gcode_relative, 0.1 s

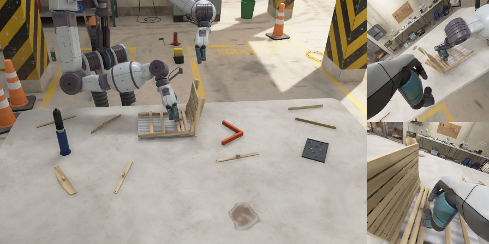R 601 6 48, 19 20 -96, 79 -62 3, 14, tips 24 34 133, 26 83 136, 9 54 93. L 481 253 236, 0 0 -100, -77 64 0, 15, tips 24 -33 133, 26 -82 135, 9 -55 93. Base. Camera 1740 -897 966, -65 54 -54, 64 77 0

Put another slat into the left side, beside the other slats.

T1 G91 G1 X0.0 Y-1.3 Z11.0 A0.0 B0.0 C1.1 S17.2
